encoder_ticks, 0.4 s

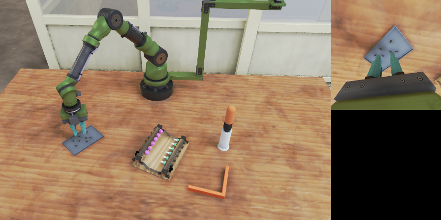R joints 50 37 13 94 -26 59 -64, 354 -296 55, 0 0 -100, -27 96 0, 26. Camera 1109 109 884, -74 -4 -68, -6 100 0
2613,2465,2200,3117,1750,2719,1321,26

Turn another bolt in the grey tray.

2575,2424,2121,3206,1826,2653,1621,26
